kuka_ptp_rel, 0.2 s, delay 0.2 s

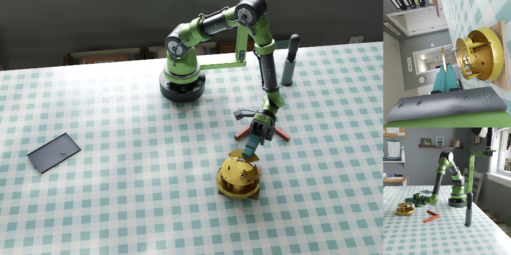R joints -54 44 -6 118 -120 92 44, 416 156 867, 83 -54 -13, -11 7 -99, 4. Camera 1229 -98 1974, -64 7 -76, 11 99 0

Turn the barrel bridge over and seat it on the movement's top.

PTP_REL {A1 0.56, A2 -0.77, A3 0.64, A4 0.17, A5 -0.58, A6 0.57, A7 -3.78}
GRIP(0.3)
